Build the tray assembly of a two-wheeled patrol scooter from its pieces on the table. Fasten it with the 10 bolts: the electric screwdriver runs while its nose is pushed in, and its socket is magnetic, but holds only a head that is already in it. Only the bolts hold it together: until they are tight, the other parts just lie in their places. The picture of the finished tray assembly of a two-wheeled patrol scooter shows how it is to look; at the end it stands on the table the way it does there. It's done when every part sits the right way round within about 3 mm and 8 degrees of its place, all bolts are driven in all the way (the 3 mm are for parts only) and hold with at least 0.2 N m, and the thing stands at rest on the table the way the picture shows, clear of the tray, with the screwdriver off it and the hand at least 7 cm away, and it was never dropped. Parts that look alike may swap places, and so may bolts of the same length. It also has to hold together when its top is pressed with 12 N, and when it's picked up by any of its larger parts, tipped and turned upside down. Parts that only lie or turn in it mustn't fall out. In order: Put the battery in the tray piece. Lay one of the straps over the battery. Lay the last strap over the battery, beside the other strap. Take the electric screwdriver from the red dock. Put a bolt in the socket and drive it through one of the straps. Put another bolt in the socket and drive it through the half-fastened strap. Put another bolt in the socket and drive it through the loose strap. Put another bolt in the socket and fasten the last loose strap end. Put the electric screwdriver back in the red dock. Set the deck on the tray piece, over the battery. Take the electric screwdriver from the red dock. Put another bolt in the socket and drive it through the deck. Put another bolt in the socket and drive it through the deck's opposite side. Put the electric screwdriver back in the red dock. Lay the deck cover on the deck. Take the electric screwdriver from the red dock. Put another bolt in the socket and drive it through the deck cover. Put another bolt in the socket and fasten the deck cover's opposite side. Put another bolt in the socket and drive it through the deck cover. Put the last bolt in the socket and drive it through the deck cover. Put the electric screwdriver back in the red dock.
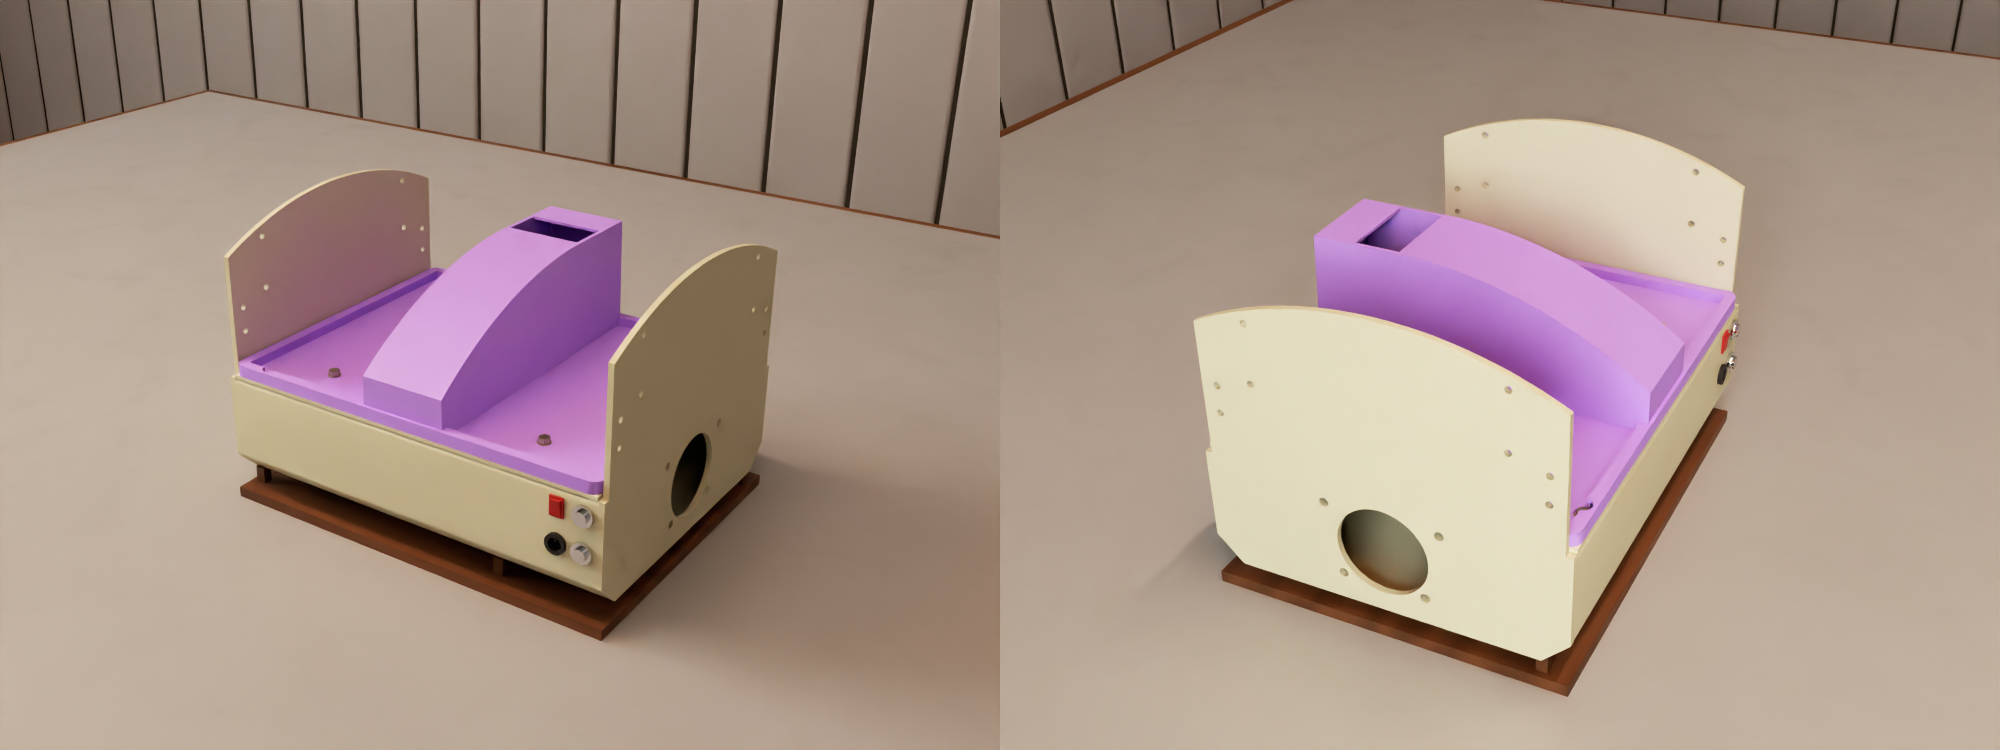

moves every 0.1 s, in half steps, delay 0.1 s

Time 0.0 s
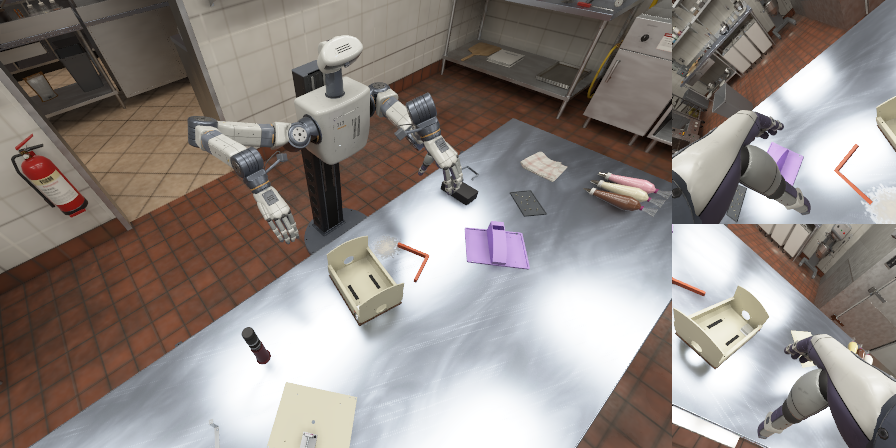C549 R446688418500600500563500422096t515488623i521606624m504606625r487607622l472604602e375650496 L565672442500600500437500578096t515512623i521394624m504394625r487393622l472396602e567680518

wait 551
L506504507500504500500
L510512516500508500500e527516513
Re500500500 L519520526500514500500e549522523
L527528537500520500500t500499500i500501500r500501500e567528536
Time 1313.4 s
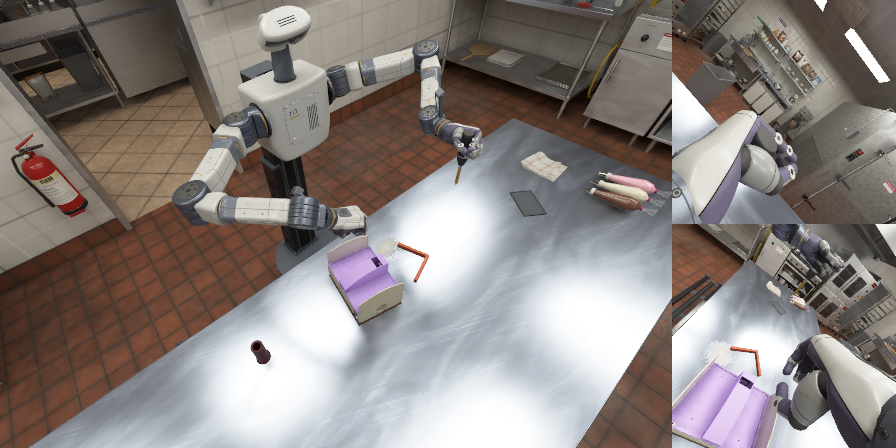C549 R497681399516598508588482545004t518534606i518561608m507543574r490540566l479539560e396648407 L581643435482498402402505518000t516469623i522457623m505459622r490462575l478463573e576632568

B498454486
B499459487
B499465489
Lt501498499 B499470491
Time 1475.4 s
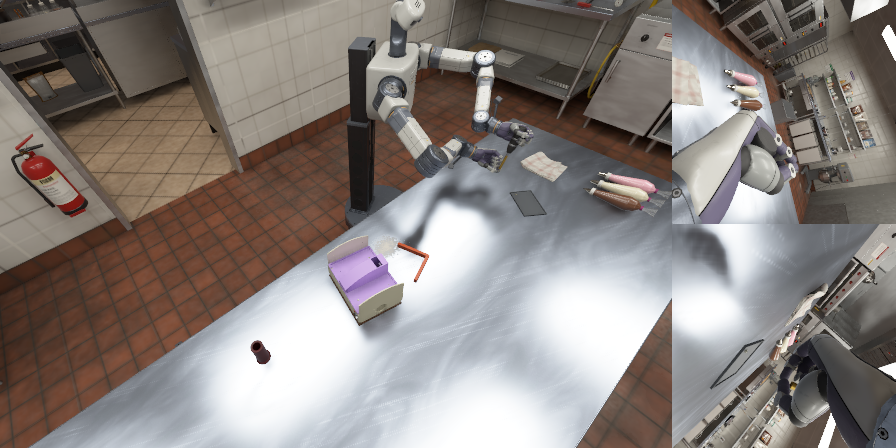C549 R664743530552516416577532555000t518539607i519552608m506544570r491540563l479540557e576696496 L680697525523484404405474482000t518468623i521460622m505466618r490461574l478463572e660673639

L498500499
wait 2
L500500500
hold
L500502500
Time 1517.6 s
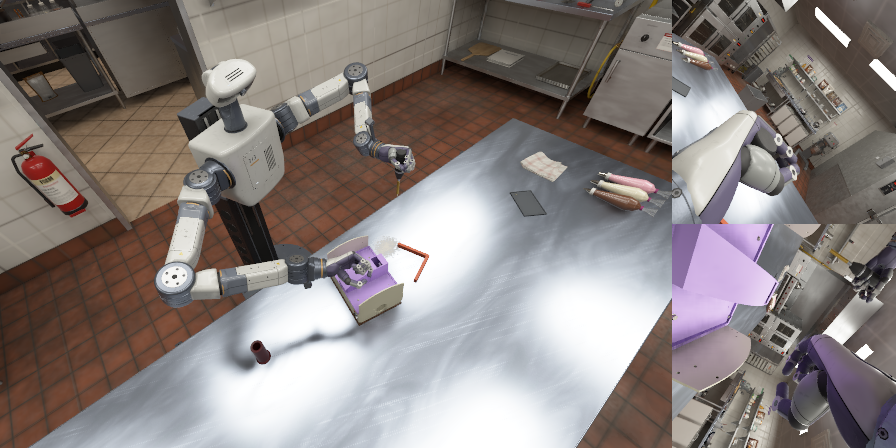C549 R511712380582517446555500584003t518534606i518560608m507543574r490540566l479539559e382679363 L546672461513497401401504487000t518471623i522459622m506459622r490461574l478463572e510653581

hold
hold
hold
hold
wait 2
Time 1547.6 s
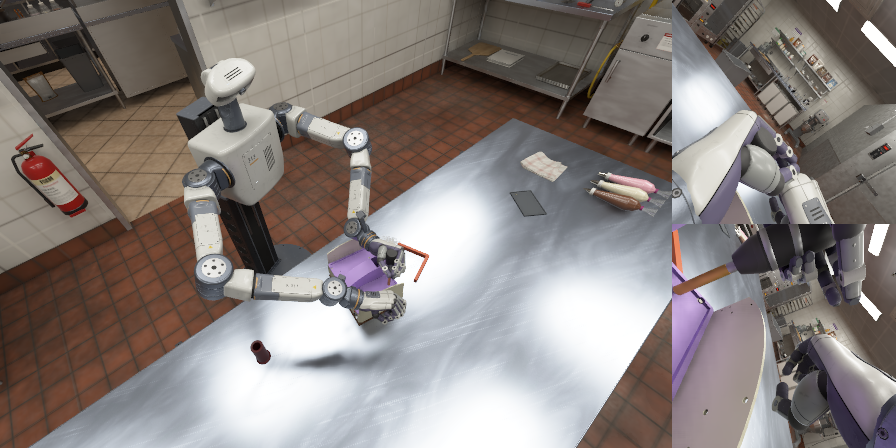C549 R529732358551576459586458529003t518534606i518560608m507543574r490540566l479539559e406679367 L529706380500499400400505500000t519471623i522459622m506459622r490461574l478463572e508676500

hold
L501510498
hold
hold
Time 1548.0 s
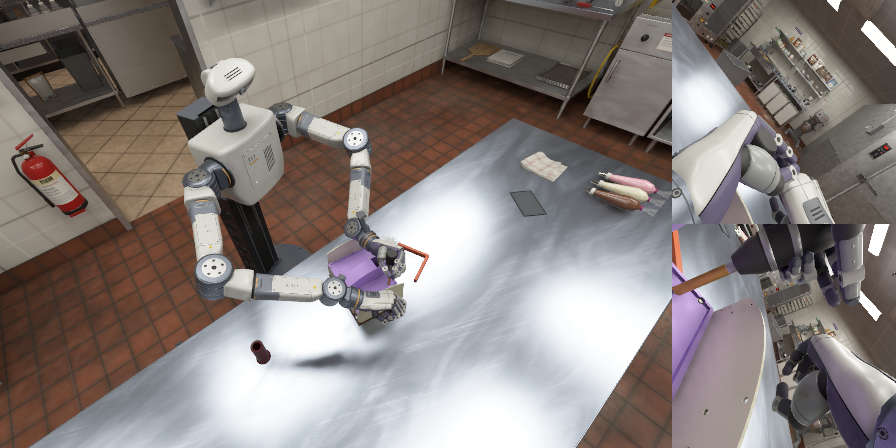C549 R529732358551576459586458529003t518534606i518560608m507543574r490540566l479539559e406679367 L529706380500499400400505500000t519471623i522459622m506459622r490461574l478462572e508676500

hold
L500510500
hold
hold
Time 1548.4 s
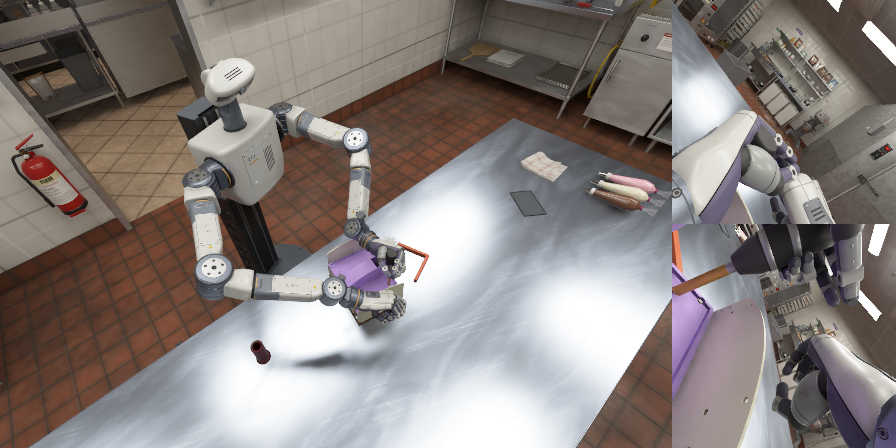C549 R529732358551576459586458529003t518534606i518560608m507543574r490540566l479539559e406679367 L529706380501499400400505499000t519471623i522459622m506459622r490461574l478462572e508676500

hold
Lt500497500
hold
hold
Lt500496499
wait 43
L500506500
L500504500
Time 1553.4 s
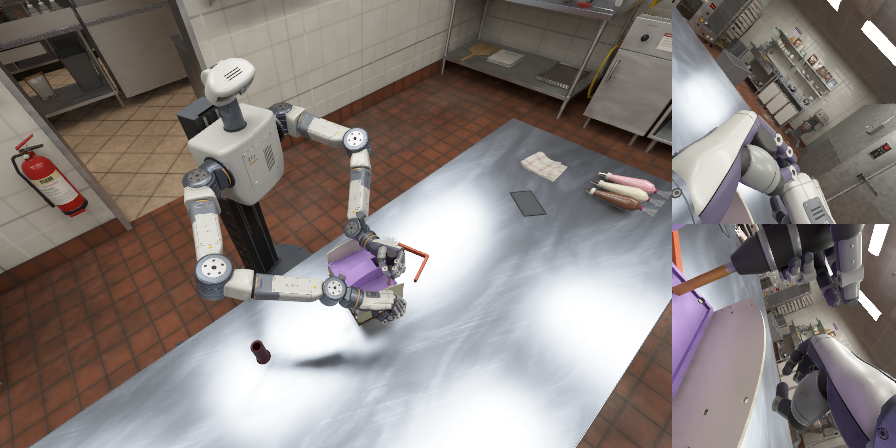C549 R529732358551576459586458529003t518534606i518560608m507543574r490540566l479539559e406679367 L529706380500499400400505500000t519471623i522459622m506459622r490461574l478462572e508676500

L500500500
L500492500
L499484502
L501478503
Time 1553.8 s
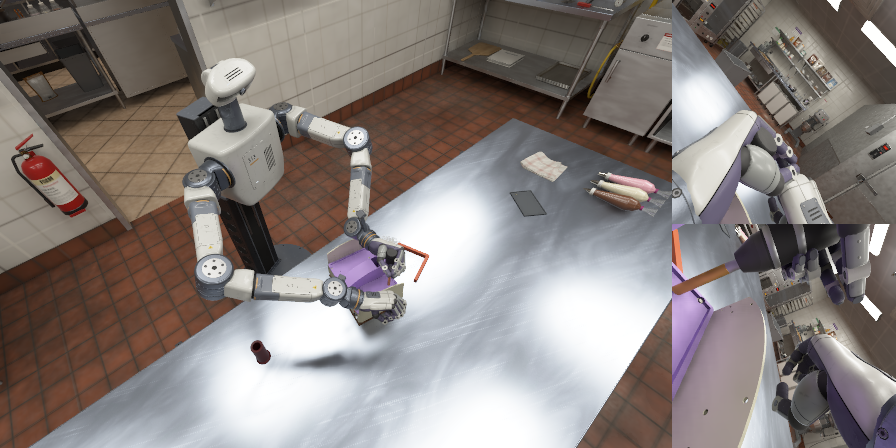C549 R530732357551576459586458529003t518534606i518560608m507543574r490540566l479539559e406679367 L529705380500499400400505500000t518471623i522459622m506459622r490461574l478462572e508675501

L500474500
L497482501
L497490501
L502496501
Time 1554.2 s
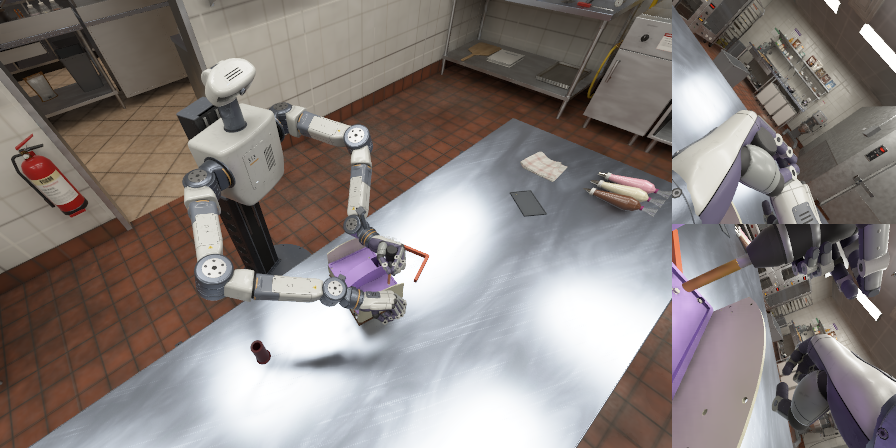C549 R529732357551576459586458529003t518534606i518560608m507543574r490540566l479539559e406679367 L529701381500498400400505500000t518471623i522459622m506459622r490461574l478462572e508673501

hold
hold
hold
Lt501496500
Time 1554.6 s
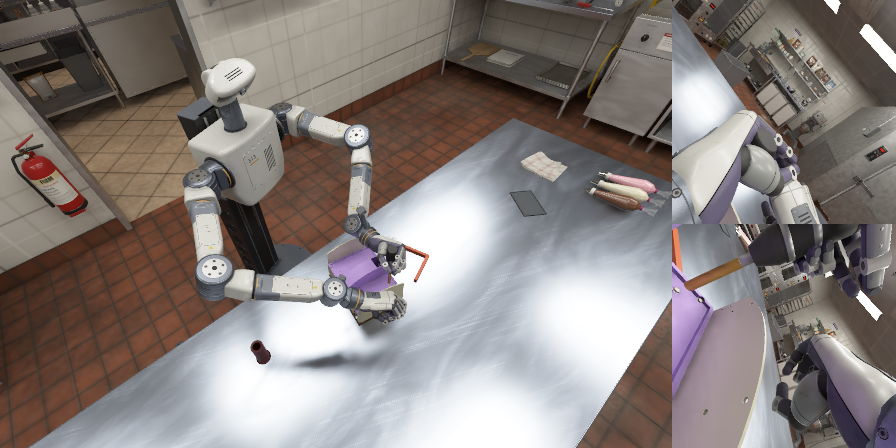C549 R530732357551576459586458529003t518534606i518560608m507543574r490540566l479539559e406679367 L529701381500497400400505500000t518471623i522459622m506459622r490461574l478462572e509673502

hold
hold
Lt501496499
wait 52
Lt501493499i498504498m500501500
R500498500 L498494499t502484495i496508495m499505497
R499494502 L498486499t502477492i495511494m499508495
R497490501 L498472504
R498486499 L502458510501502498500t503480493i495512493e507466512
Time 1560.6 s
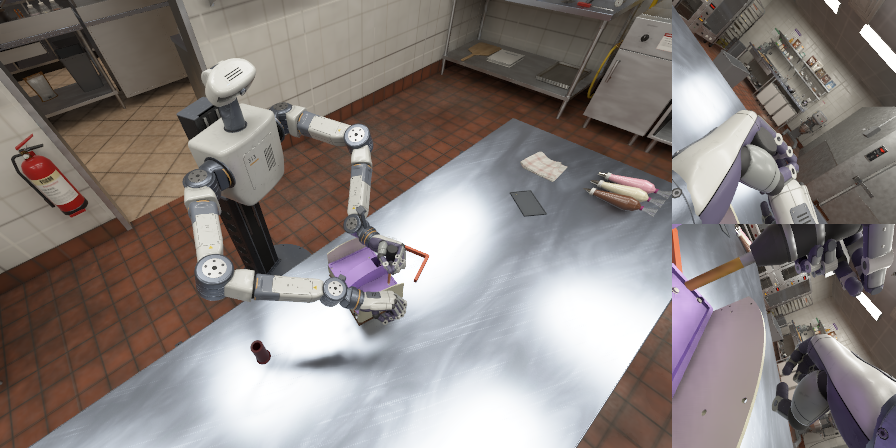C549 R530732357551576459586458529003t518534606i518560608m507543574r490540566l479539559e406679367 L529700380500497400400505500000t518468622i522459622m505464619r490461574l478462572e509672502

R498478499 L508440517501504498500t503483494i494514492m500501499
R500474500 L512430526502504501500
R498476499 L515424534502506501500t503482494
R499476502 L516426541502506501500
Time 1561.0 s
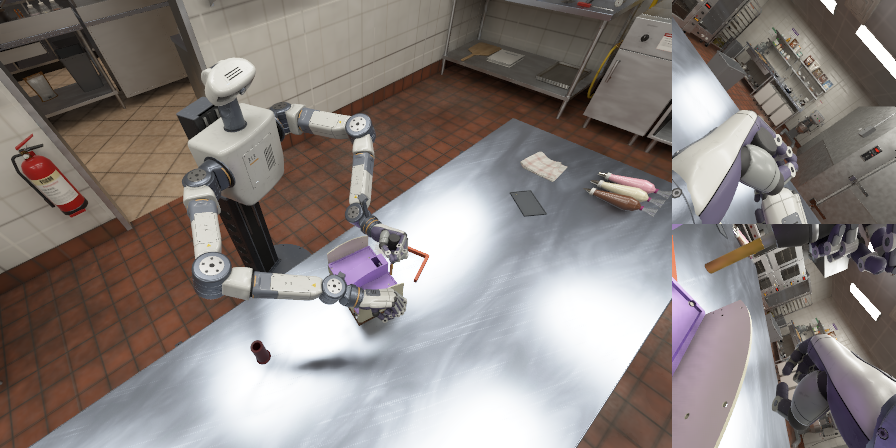C549 R529728357551576459586458529003t518534606i518560608m507543574r490540566l479539559e406675366 L530688384498497400400505502000t518467622i522459622m505466618r490461574l478462572e511664507

R500478500 L519436549500506500500
R500482500 L520452556501508498500
R500486500 L530468567503508499500
R502492501 L536482579502508501500
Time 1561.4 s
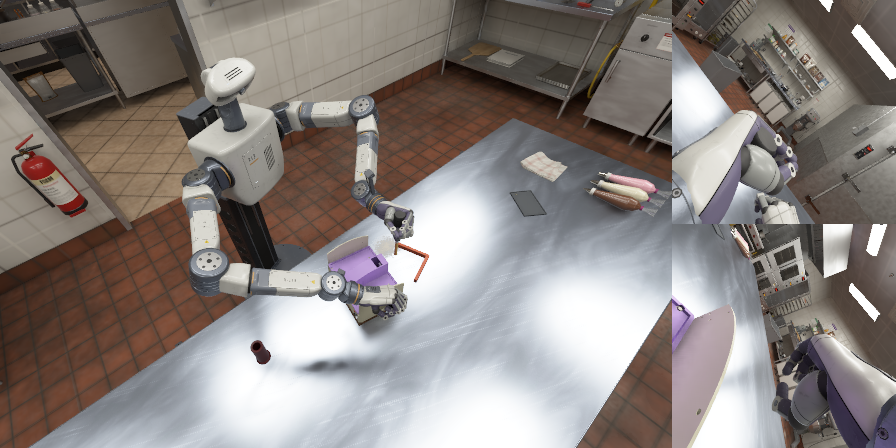C549 R529723357551576459586458529003t518534606i518560608m507543574r490540566l479539559e406671366 L535674396493498400400505507000t518468622i522459622m505466618r490461574l478462572e516653524

L538492584500508500500
R500498500 L540494585500506500500
L540496585502506501500
L537496586503508499500
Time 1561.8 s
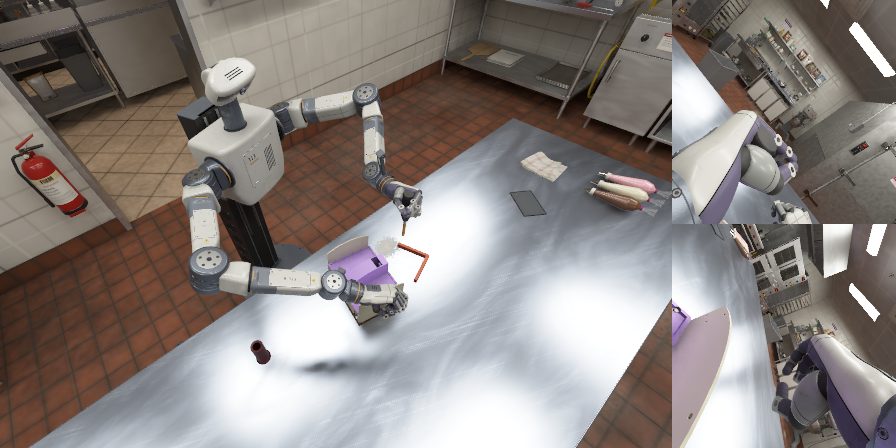C549 R530722357551576459586458529003t518534606i518560608m507543574r490540566l479539559e406670366 L542672412489497401401504511000t518468622i522459622m505466618r490461574l478462572e519654539

L538498589501508498500
L540498589500508500500
L539500587500506500500
L536500583501506498500
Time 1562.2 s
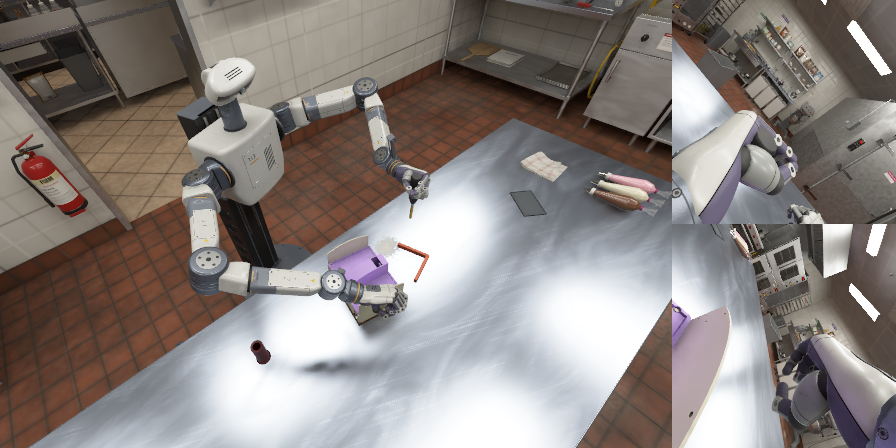C549 R529722357551576459586458529003t518534606i518560608m507543574r490540566l479539559e406670366 L550672431483498401401504517000t518468622i522459622m505466618r490461574l478462572e518659559

L529500571503506499500
L525500560502506501500
L518500542
L512504526
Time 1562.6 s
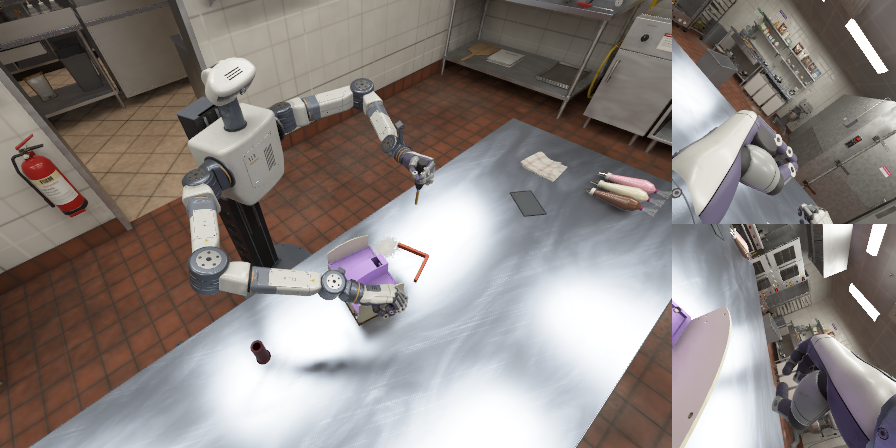C549 R529722357551576459586458529003t518534606i518560608m507543574r490540566l479539559e406670366 L557672447479498402402504521000t518468622i522459622m505466618r490461574l478462572e515667574

L504500511i494514492
hold
hold
hold
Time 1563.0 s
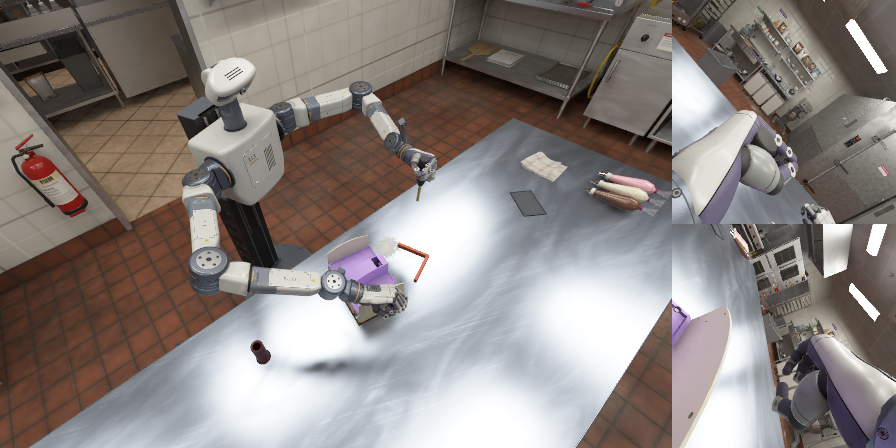C549 R529722357551576459586458529003t518534606i518560608m507543574r490540566l479539559e406670366 L558673450479498402402504521000t518468622i522459622m505466618r490461574l478462572e514670577

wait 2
B501501500
B502504500
Li494514491 B503509500
B506515499
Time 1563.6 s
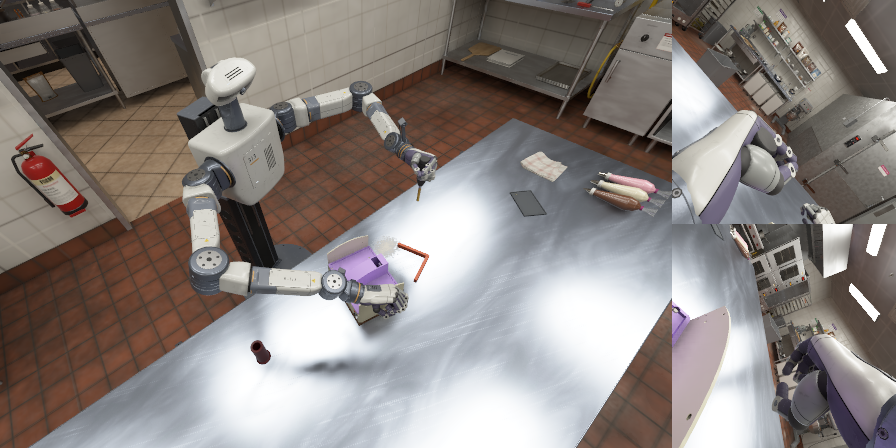C549 R530722357551576459586458529003t518534606i518560608m507543574r490540566l479539559e407670367 L559673450479498402402504521000t518468622i522459622m505466618r490461574l478462572e515670578

B509520499
B510526499
B511531499
B514535499
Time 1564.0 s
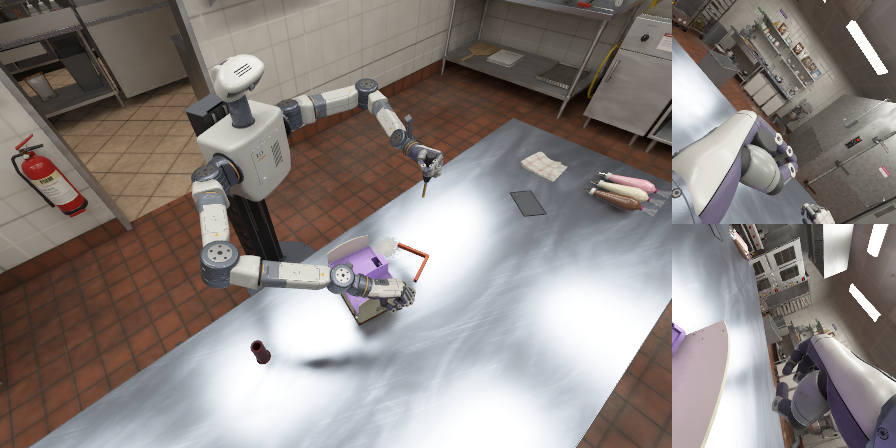C549 R537722363551576459586458528003t518534606i518560608m507543574r490540566l479539559e413670372 L566673455479498402402504521000t518468622i522459622m505466618r490461574l478462572e522670583

Lt504482494 B516539499
B517544499
B518547499
B520551499
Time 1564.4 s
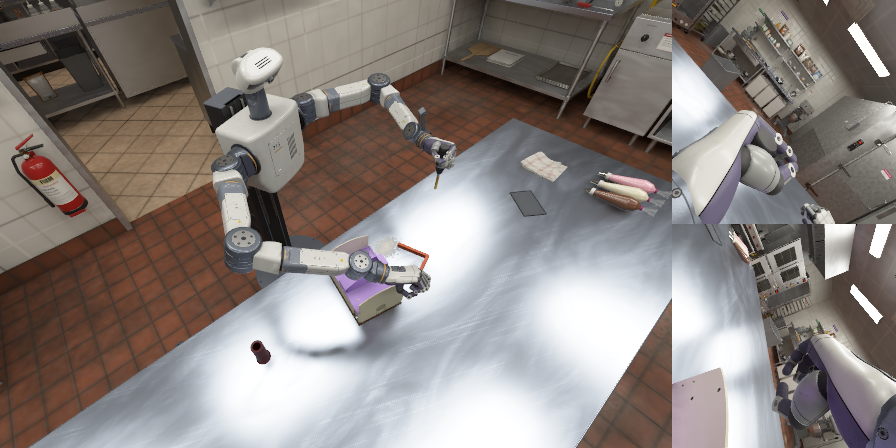C549 R551722374550576459586458528003t518534606i518560608m507543574r490540566l479539559e427670384 L580673466478498402402504522000t518468622i522459622m505466618r490461574l478462572e537670594

B521554498
B522558498
Li494514491 B523561498
B524562498
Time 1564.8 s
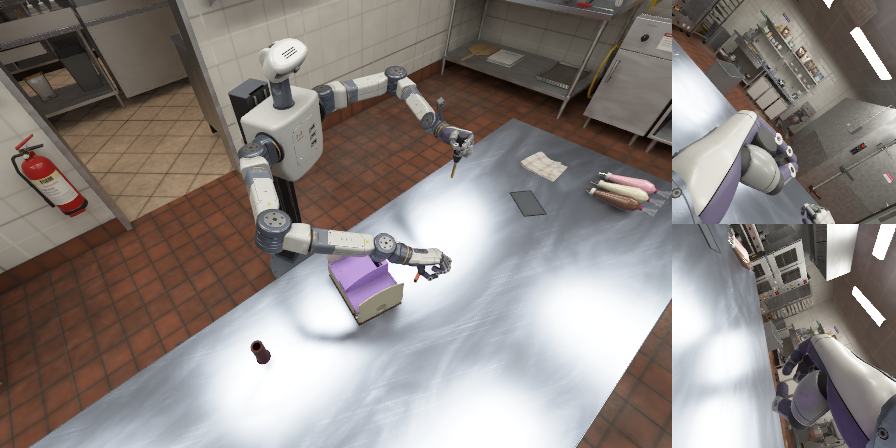C549 R570722389550576458586458528003t518534606i518560608m507543574r490540566l479539559e446670400 L599673482478498403403504522000t518468622i522459622m505466618r490461574l478462572e557670610

B524564498
B525567498
B526568498
B525568498
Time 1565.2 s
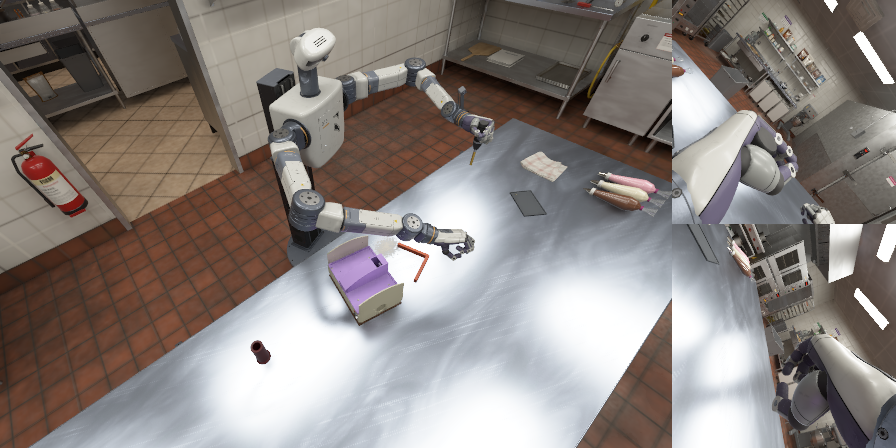C549 R592722407550576458587458527003t518534606i518560608m507543574r490540566l479539559e469670419 L623673500477498403403504523000t518468622i522459622m505466618r490461574l478462572e581670628

B525568498
B525568498
B525568498
B525568498
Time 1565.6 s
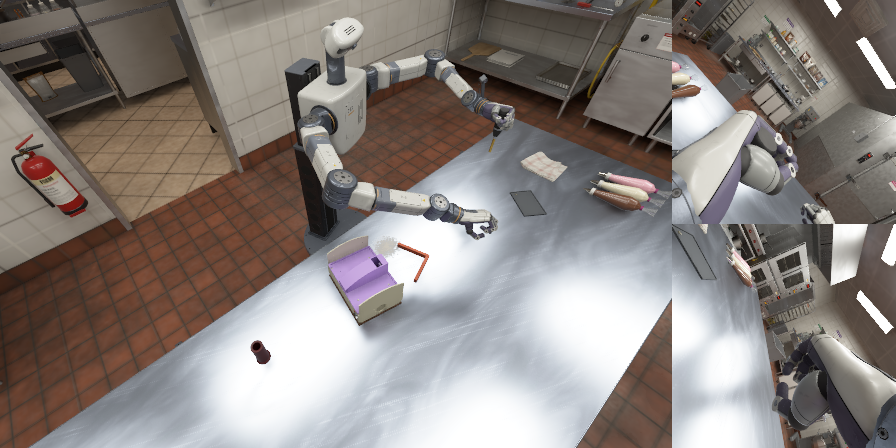C549 R617722427550576458587458527003t518534606i518560608m507543574r490540566l479539559e493670439 L647673519477497403403504523000t518468622i522459622m505466618r490461574l478462572e606670647

B524566498
B524564498
B522562498
B521560498
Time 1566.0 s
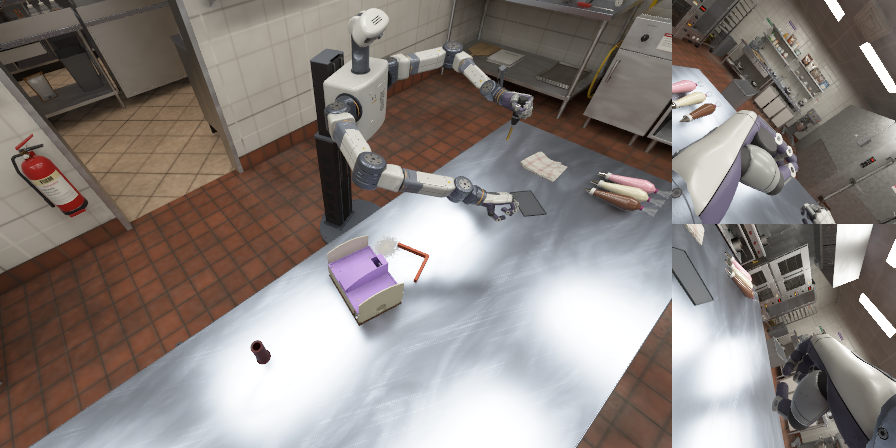C549 R640722446549576457587458526003t518534606i518560608m507543574r490540566l479539559e517670458 L672673538476497403403504524000t518468622i522459622m505466618r490461574l478462572e631670666

L499498502501500498500i494515491 B521556499
L500498500 B519553499
B517550499
B516545498
